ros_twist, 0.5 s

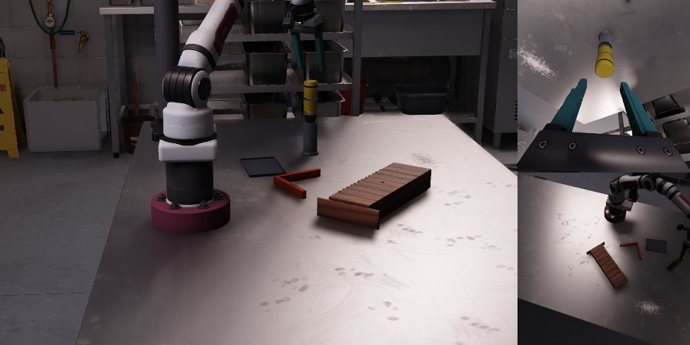R 319 482 245, 18 21 -96, -76 65 0, 56. Camera 49 -1636 621, 6 95 -30, 100 -6 -1

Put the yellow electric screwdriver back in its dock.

finished: true
